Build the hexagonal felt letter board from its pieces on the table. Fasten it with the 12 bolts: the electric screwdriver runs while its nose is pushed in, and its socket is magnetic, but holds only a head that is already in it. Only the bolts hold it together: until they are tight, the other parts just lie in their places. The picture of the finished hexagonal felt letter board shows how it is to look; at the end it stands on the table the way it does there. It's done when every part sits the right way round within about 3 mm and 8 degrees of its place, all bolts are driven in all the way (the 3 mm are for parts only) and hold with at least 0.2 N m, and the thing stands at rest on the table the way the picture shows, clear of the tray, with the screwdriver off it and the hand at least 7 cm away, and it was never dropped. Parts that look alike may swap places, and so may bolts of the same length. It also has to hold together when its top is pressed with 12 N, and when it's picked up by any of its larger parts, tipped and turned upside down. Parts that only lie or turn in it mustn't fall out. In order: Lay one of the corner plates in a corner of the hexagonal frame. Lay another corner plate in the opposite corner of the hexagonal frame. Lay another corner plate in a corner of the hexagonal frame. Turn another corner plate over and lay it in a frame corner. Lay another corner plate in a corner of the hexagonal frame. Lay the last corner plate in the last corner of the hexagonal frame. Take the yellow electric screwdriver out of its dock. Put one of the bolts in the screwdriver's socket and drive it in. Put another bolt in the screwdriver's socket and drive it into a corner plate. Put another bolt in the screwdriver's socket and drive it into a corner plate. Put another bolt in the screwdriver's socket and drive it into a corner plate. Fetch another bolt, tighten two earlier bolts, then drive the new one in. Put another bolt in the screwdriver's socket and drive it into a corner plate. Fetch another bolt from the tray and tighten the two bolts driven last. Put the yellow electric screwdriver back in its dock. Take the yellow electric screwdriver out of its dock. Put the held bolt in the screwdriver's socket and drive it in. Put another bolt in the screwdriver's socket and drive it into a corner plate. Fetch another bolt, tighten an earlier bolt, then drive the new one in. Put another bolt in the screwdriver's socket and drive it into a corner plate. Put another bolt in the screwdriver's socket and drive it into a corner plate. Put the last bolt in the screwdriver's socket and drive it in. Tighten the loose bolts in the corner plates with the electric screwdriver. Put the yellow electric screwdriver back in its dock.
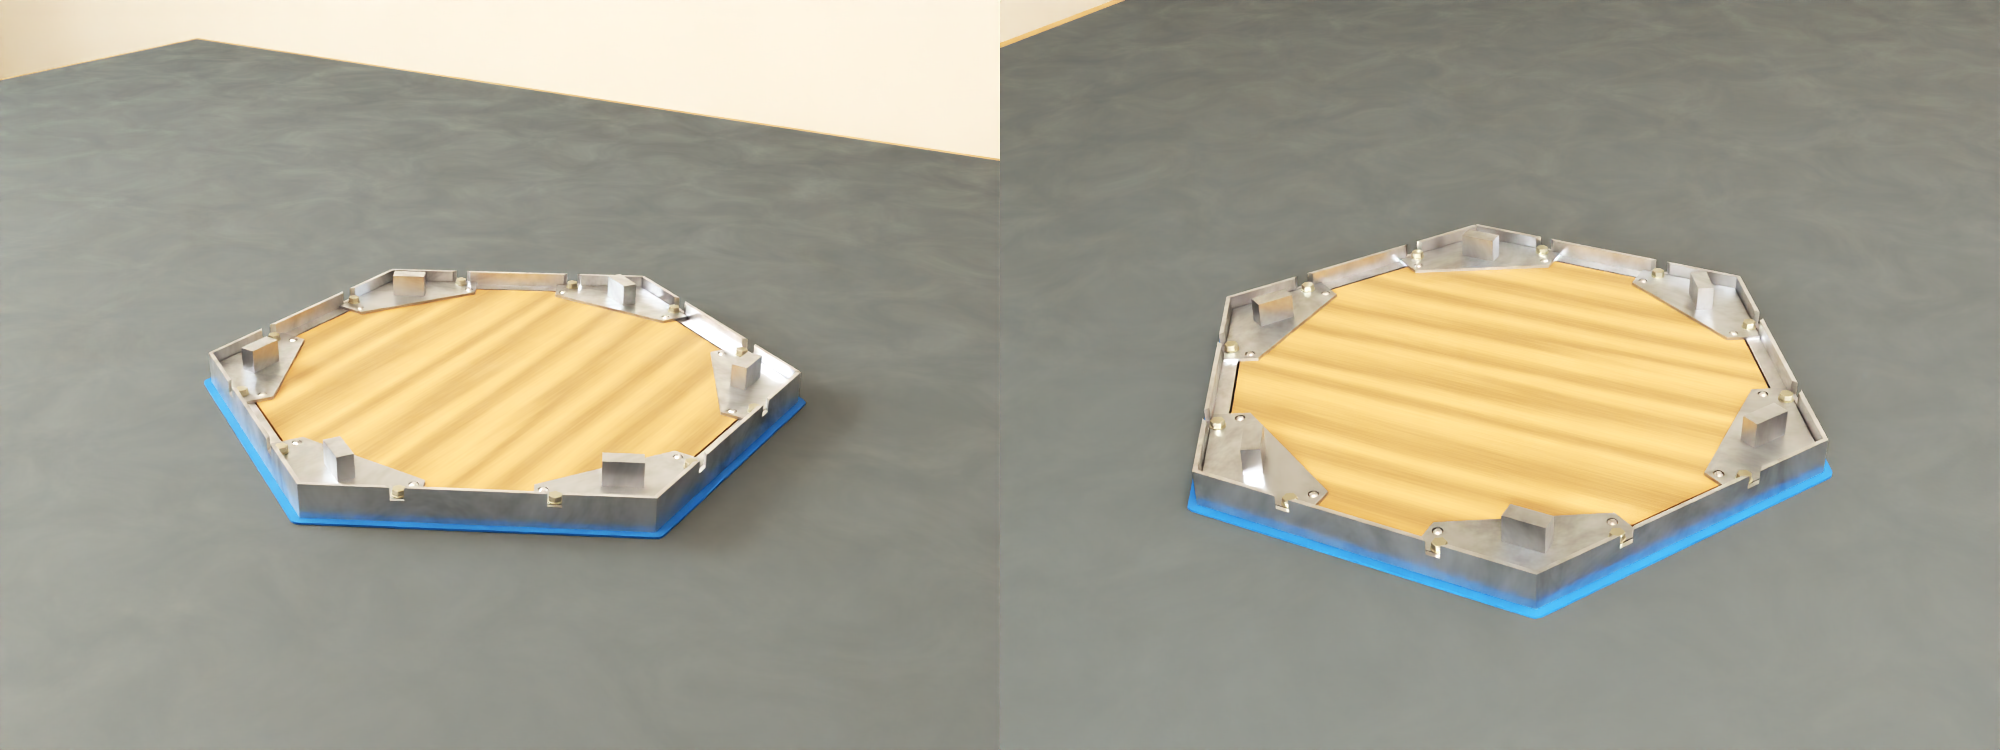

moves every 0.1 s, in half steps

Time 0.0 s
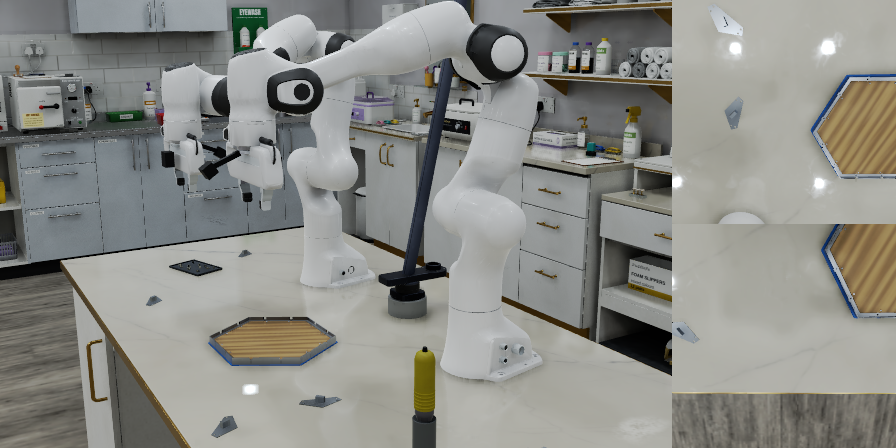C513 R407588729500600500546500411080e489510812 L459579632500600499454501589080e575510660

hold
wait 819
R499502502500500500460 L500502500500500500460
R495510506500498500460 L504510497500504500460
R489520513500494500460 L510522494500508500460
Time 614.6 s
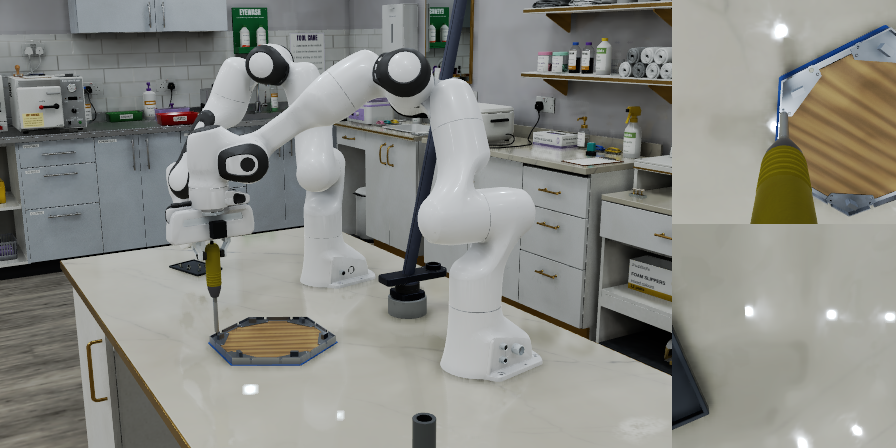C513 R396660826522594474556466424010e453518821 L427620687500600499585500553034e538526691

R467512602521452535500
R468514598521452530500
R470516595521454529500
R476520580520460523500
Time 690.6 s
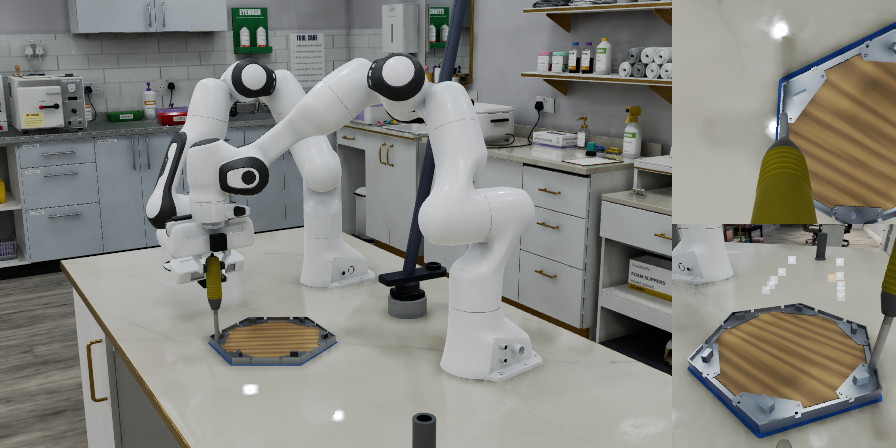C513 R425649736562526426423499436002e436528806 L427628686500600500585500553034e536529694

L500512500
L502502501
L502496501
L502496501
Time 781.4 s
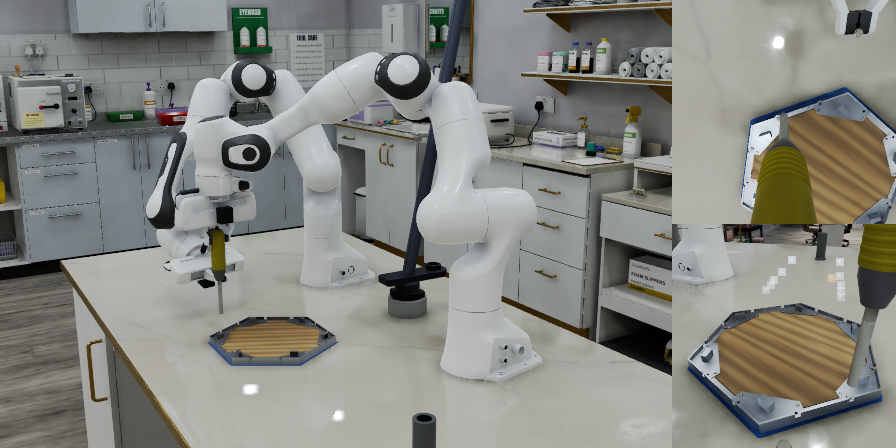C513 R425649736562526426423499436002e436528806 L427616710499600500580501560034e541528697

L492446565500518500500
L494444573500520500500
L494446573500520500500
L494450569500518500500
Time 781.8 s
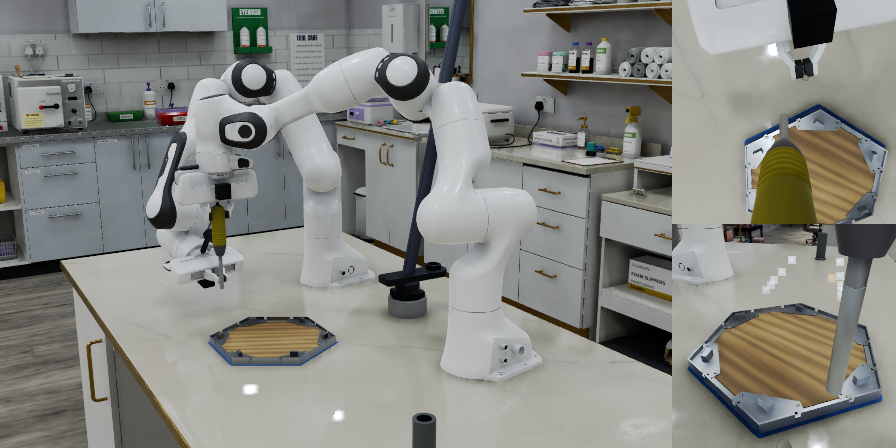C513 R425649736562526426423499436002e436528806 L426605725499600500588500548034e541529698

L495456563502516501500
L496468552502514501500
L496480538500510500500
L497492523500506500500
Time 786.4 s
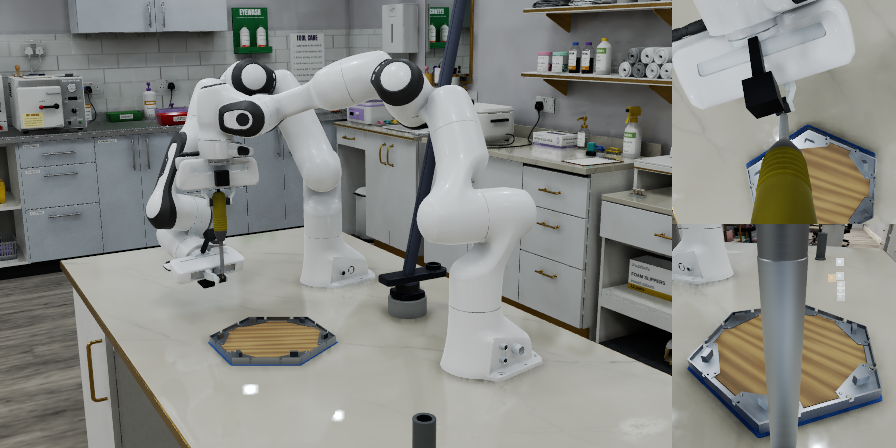C513 R425649736562526426423499436002e436528806 L425600737499600501593500538034e539533702

hold
L500500500
hold
L500500500
hold
L500500500
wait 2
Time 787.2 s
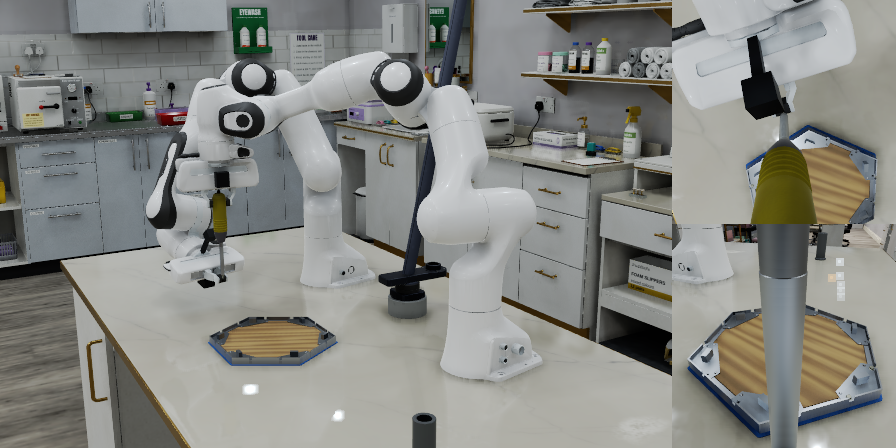C513 R425649736562526426423499436002e436528806 L425601737499600500593500538034e539533702

L500500500
hold
L500502500
hold
hold
R500498500
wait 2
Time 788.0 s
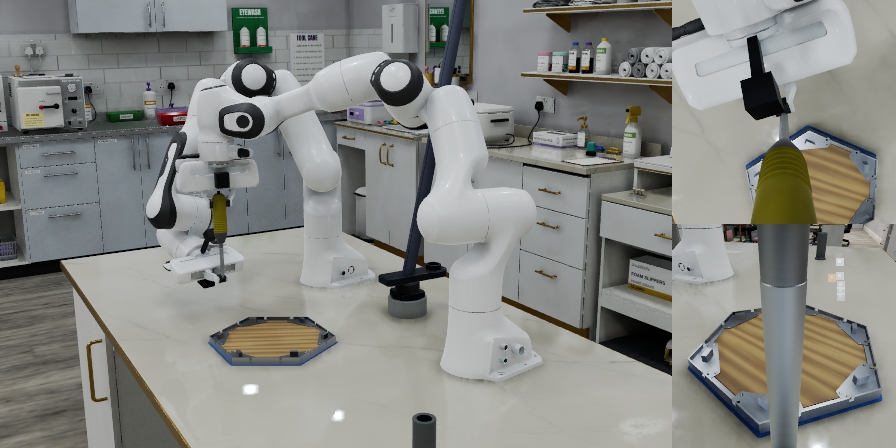C513 R425649736562526426423499436002e436528806 L425602737499600500593500538034e539533702

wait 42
R500500500501500498514
R500500500501500498508
R500500500500500500500
hold
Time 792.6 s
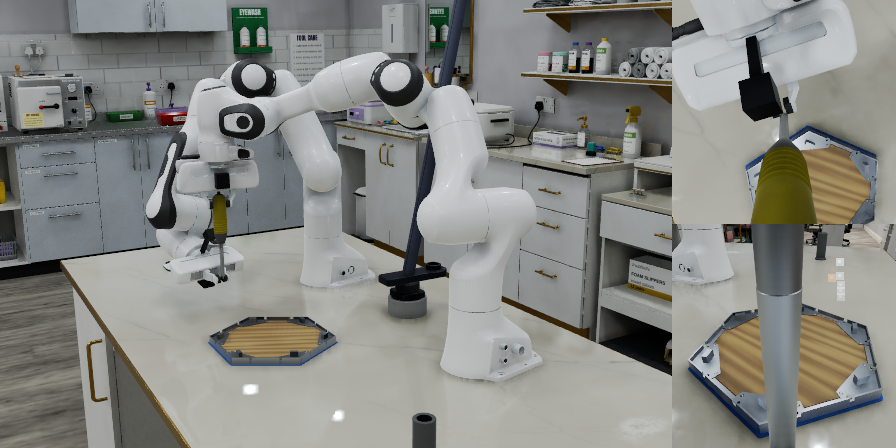C513 R425649736562526426423500436010e436528806 L425602737499600501593500538034e539533702

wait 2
R499500502 L500496500
R496502504 L500492500
R492502512 L499490497
R487504521503500499500 L500488491
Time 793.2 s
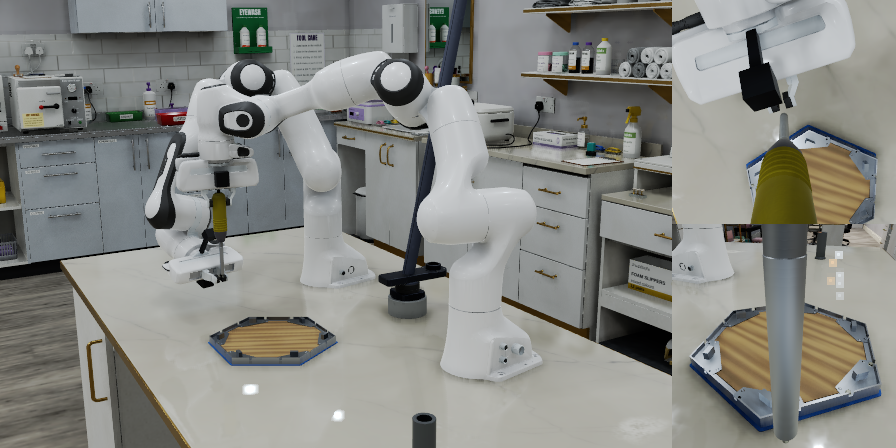C513 R424649738562526426423500436010e436529806 L425601737499600501593501538034e539533702

R483506534508502502504 L503490477e504484484
R479510550516504504500 L507496459
R475512568525504504500 L510506440
R472512582532506503497 L512516423
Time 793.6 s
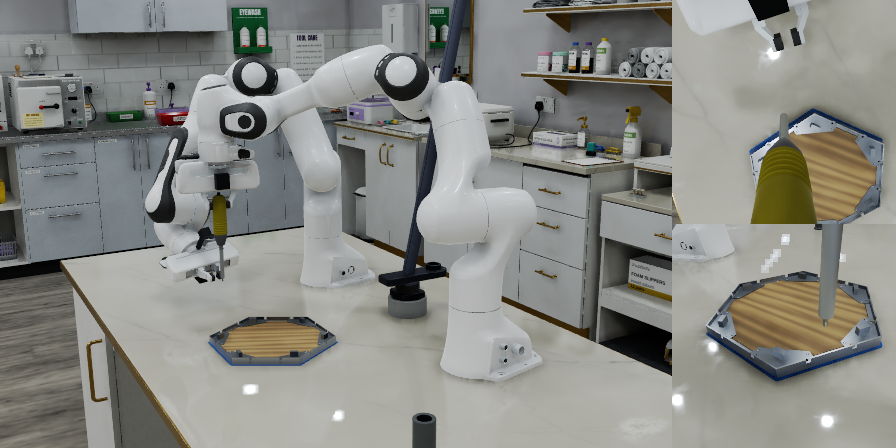C513 R419652751559537428421508439014e438526808 L426601726499600501593501537034e541528698

R472512591538508505500 L514522411
R473512594539510506500 L514526406
R472512596539512506500 L516526405e508474462
R474512597538512508500 L516526405
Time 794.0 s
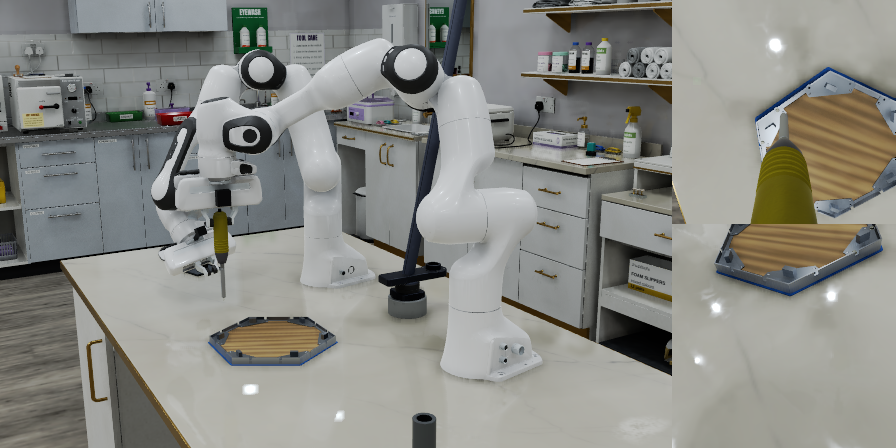C513 R413654771551559437416520451011e446521811 L430607706499600501593500537034e544523690

R471512597540512509500 L515524404
R471512597539514511500 L516526405
R471512597539516511500 L515526407
R473512598538516510500 L514526411
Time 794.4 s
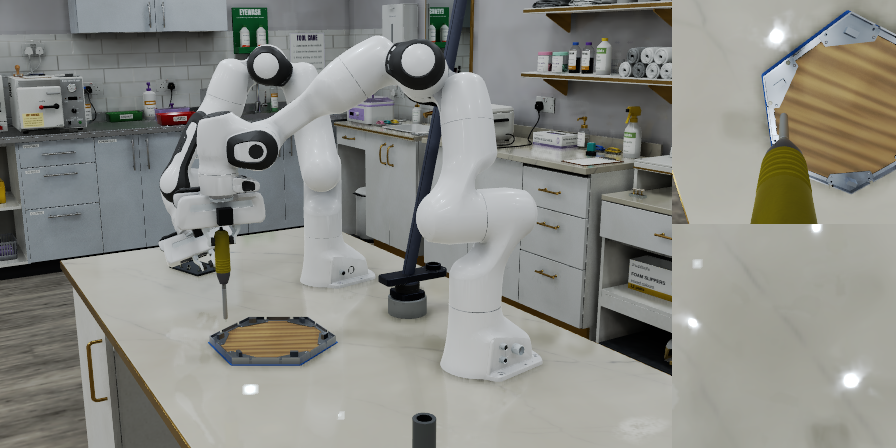C513 R407657793540578452409526468011e452518814 L433614685499600501593500537034e545519683

R471510597537518512500 L513526421e495492475
R471510597536520513500 L511526438
R470510595535520515500 L505522458
R470512595535520515500 L502516479
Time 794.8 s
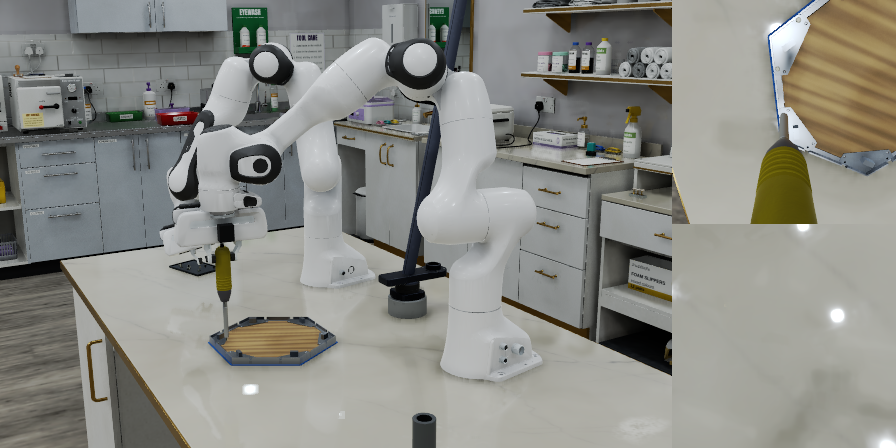C513 R400659814525591468403523488011e454517816 L435619673499600501593500537034e544518679

R472512596534520517500 L502510492
R473512598534520517500 L501504498
R472512596531522518500
R471516588529520519500
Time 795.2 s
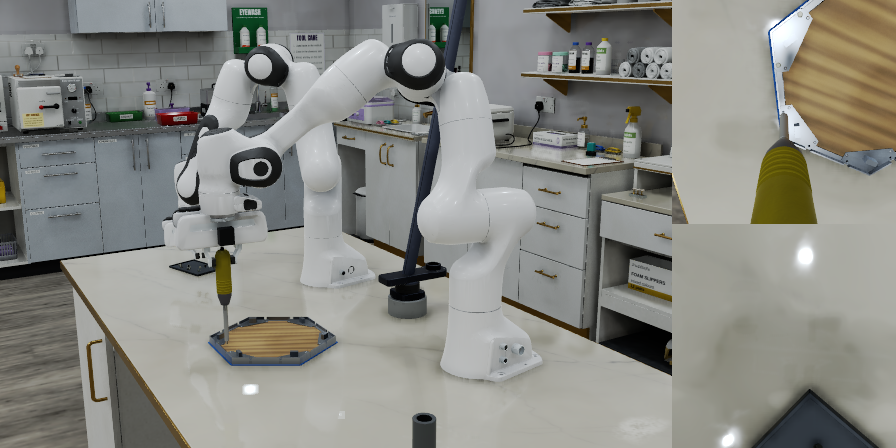C513 R394662835510599487401511508011e453517818 L435620673499600501593500537034e543519680

R475518577525518517500
R481518560521514513500
R487518540513510509500
R494516521508504506500
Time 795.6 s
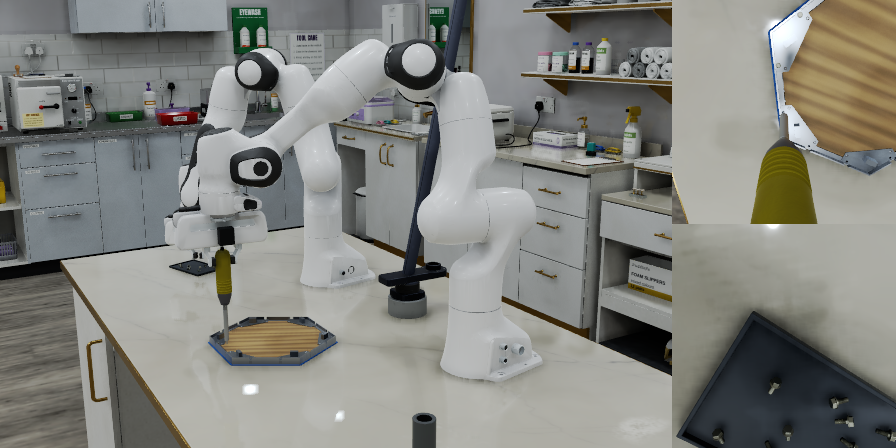C513 R390666846501600499402501519011e447521820 L435620673499600501593500537034e543519680

R498512508
hold
hold
hold
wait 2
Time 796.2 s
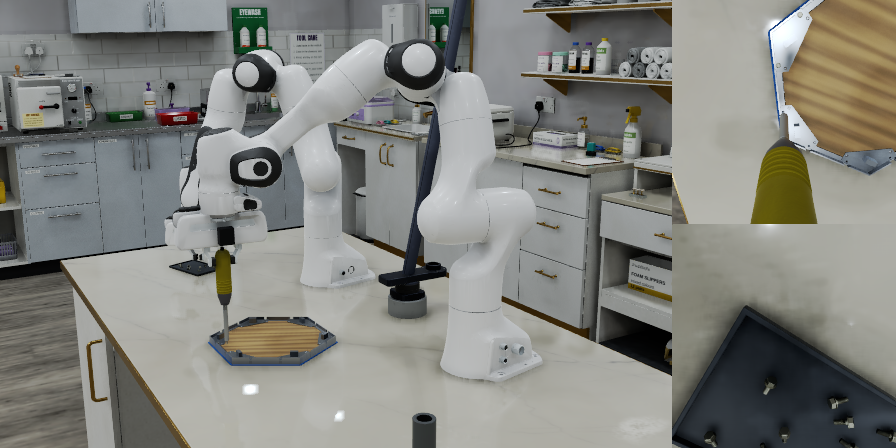C513 R390667846500600500402500518011e445522820 L435620673500600501593500537034e543519680

hold
hold
hold
hold
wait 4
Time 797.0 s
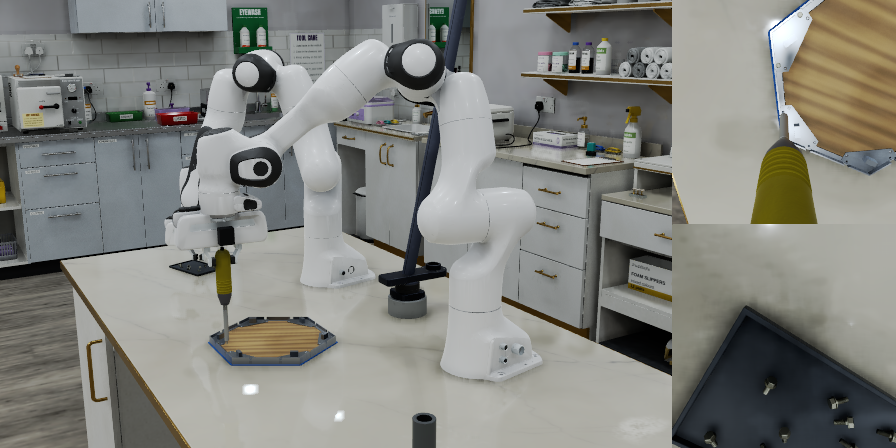C513 R390667846500600500402500518011e445522820 L435620673500600501593500537034e543519680

hold
hold
hold
hold
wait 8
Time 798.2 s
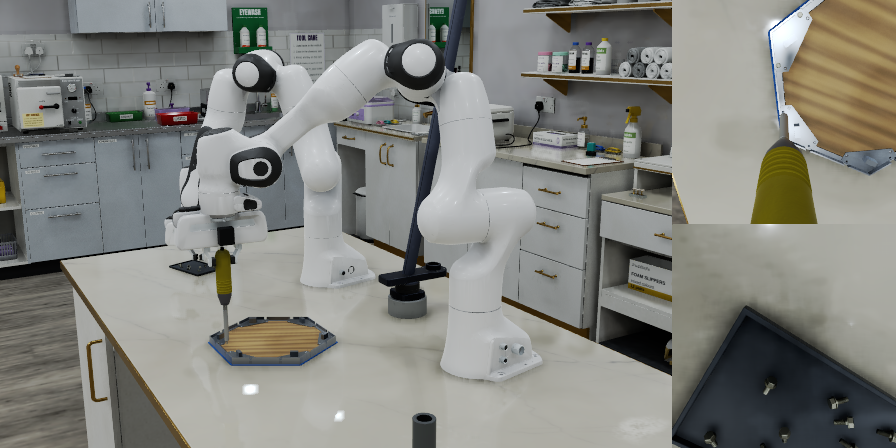C513 R390667846500600500402500518011e445522820 L435620673500600501593500537034e543519680

hold
hold
hold
hold
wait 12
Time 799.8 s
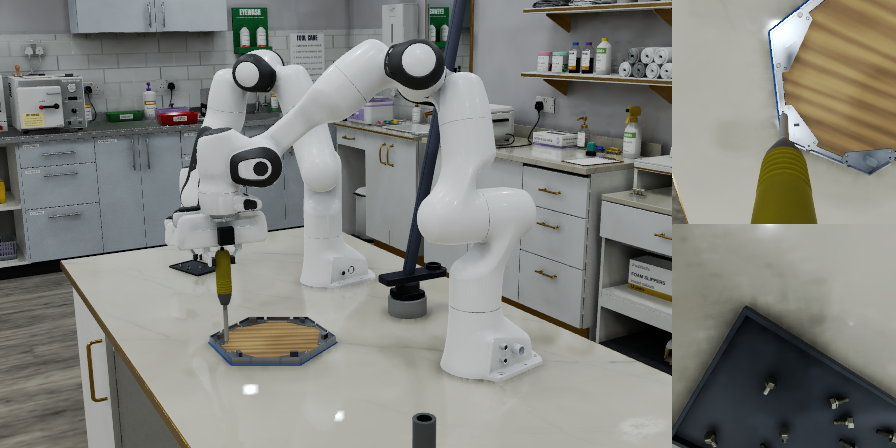C513 R390667846500600500402500518011e445522820 L435620673500600501593500537034e543519680

hold
hold
hold
hold
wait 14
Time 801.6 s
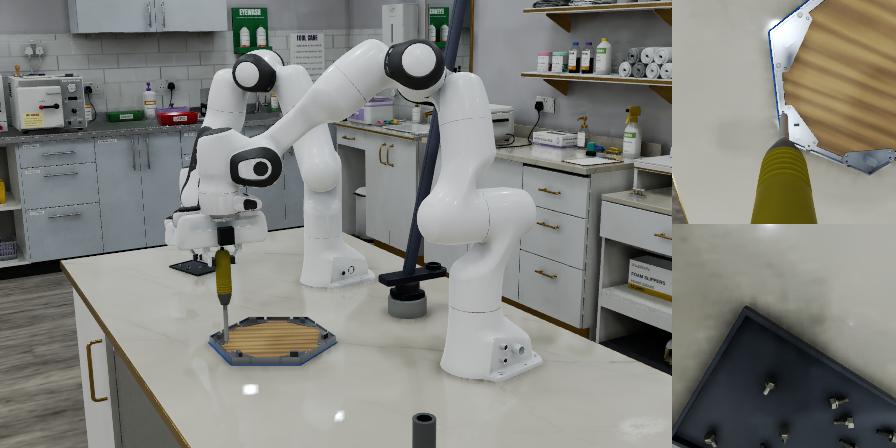C513 R390667846500600500402500518011e445522820 L435620673500600501593500537034e543519680

hold
hold
hold
hold
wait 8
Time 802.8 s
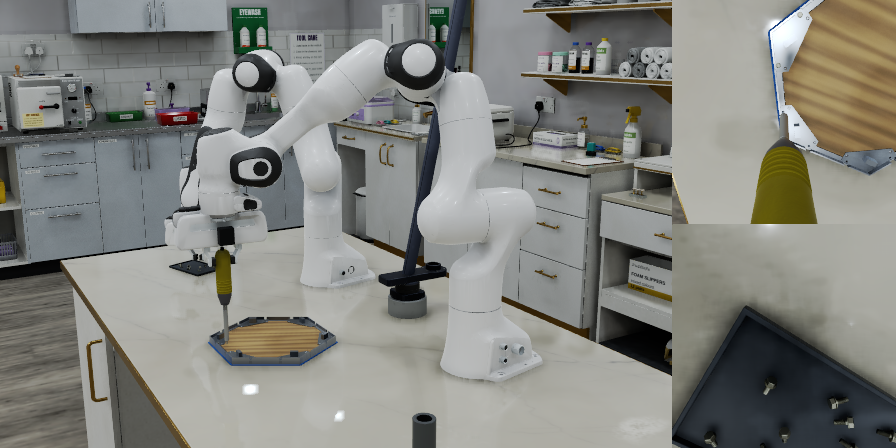C513 R390667846500600500402500518011e445522820 L435620673500600501593500537034e543519680

hold
hold
hold
hold
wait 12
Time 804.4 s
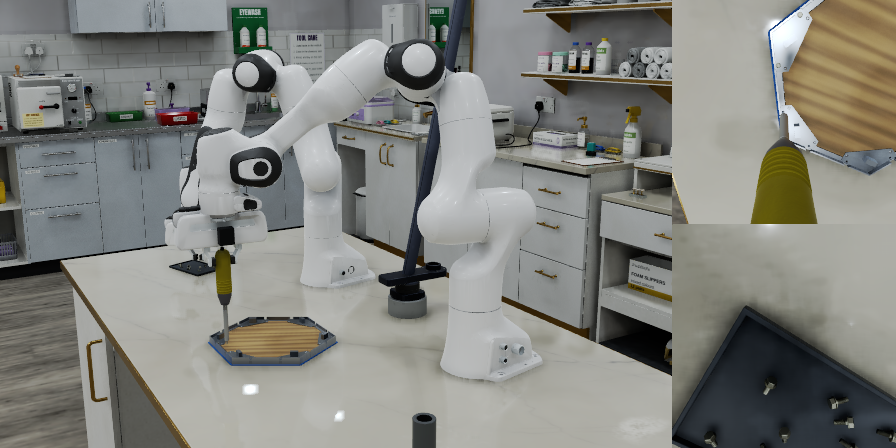C513 R390667846500600500402500518011e445522820 L435620673500600501593500537034e543519680

hold
hold
hold
hold
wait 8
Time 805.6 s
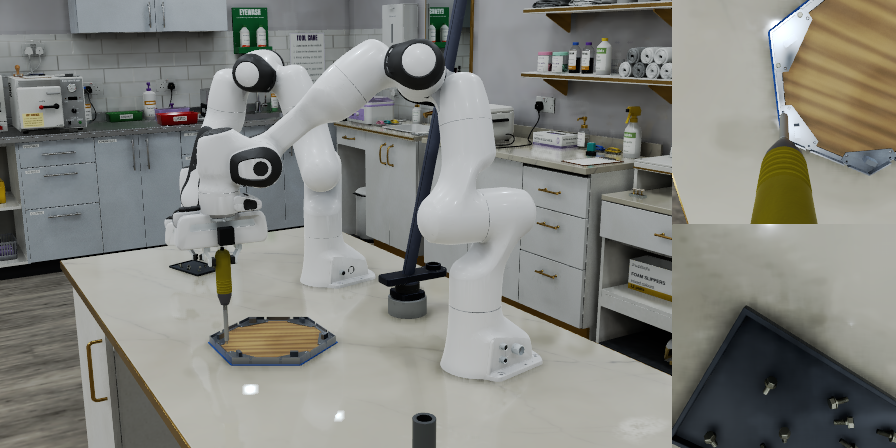C513 R390667846500600500402500518011e445522820 L435620673500600501593500537034e543519680

hold
hold
hold
hold
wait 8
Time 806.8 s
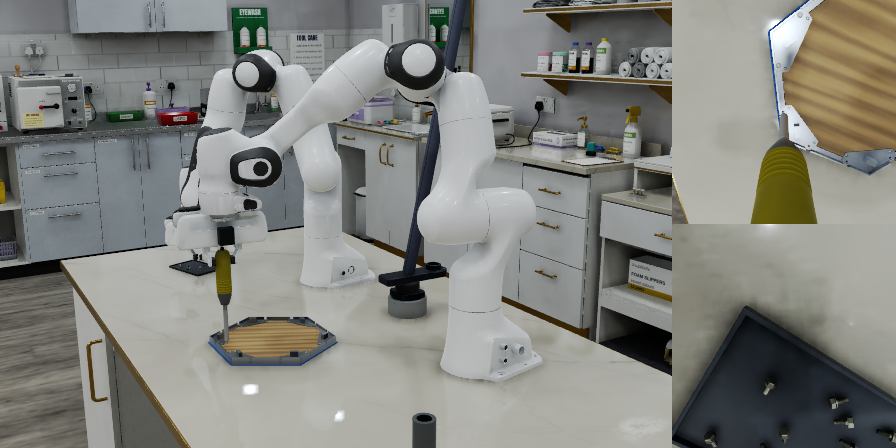C513 R390667846500600500402500518011e445522820 L435620673500600501593500537034e543519680

hold
hold
hold
hold
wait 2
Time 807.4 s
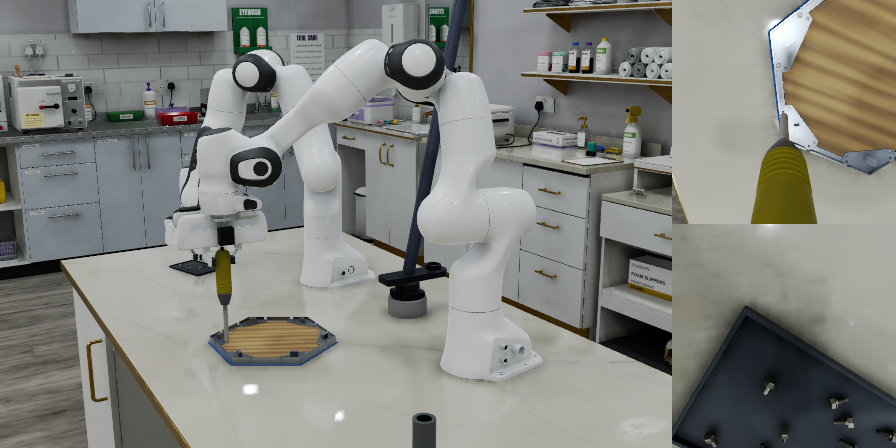C513 R390667846500600500402500518011e445522820 L435620673500600501593500537034e543519680

hold
hold
hold
hold
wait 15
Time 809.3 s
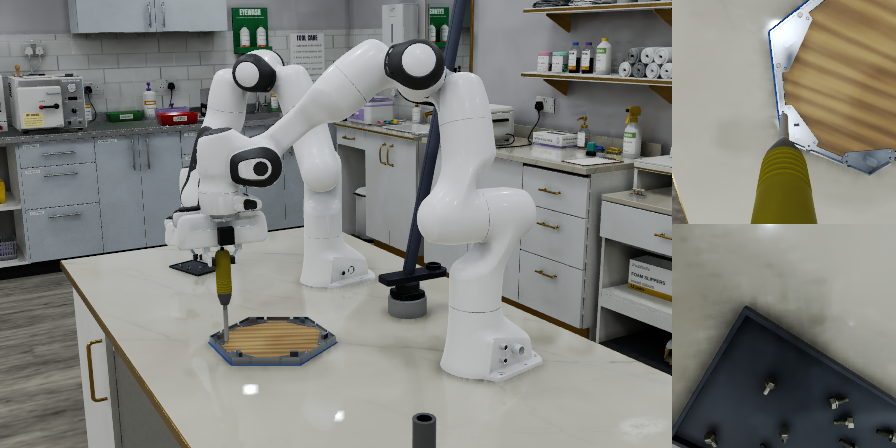C513 R390667846500600500402500518011e445522820 L435620673500600501593500537034e543519680

hold
hold
hold
hold
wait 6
